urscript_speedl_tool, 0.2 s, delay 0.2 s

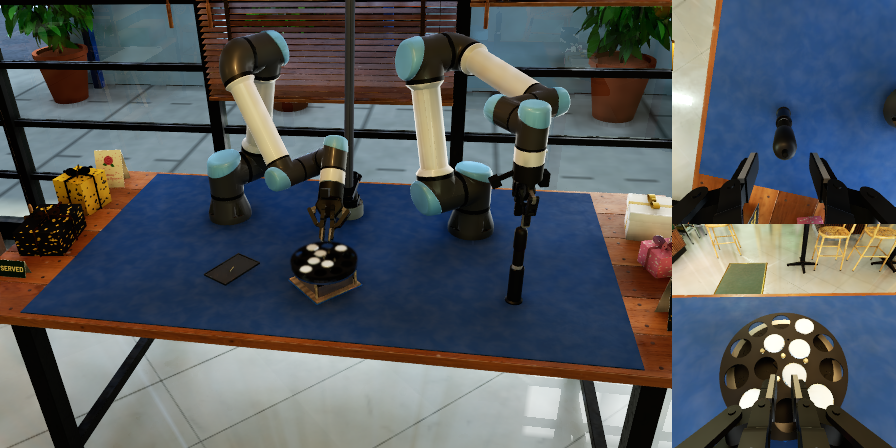R -68 968 1669, -13 72 -68, -98 1 19, 15. L 448 831 1493, -1 100 1, -7 -1 100, 55. Camera 1867, -2 49 87, 100 4 0

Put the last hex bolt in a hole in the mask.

speedl(in_tool([0.024, 0.142, 0.017, -0.02, -0.74, 0.04]), a=5) # right
rq_move(183) # right
speedl(in_tool([0.000, 0.000, 0.000, 0.00, 0.00, 0.00]), a=5) # left
rq_move(91) # left
